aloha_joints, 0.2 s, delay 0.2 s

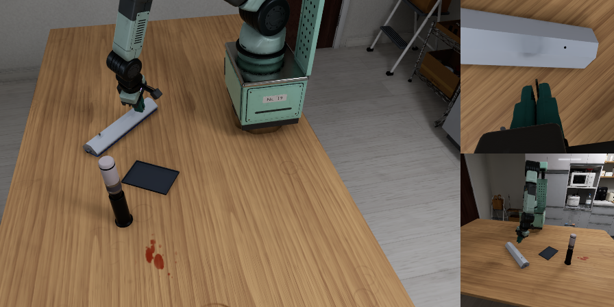R joints -18 49 -8 114 -28 29 64, 410 -24 90, -6 -35 -93, -42 -84 34, 6. Camera 345 1025 859, -17 -70 -70, -98 22 2
[-0.313, 0.850, -0.144, 1.988, -0.493, 0.502, 1.117, 0.07]

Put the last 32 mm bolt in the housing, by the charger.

[-0.006, 0.882, 0.056, 1.831, -0.298, 0.774, 0.865, 0.00]
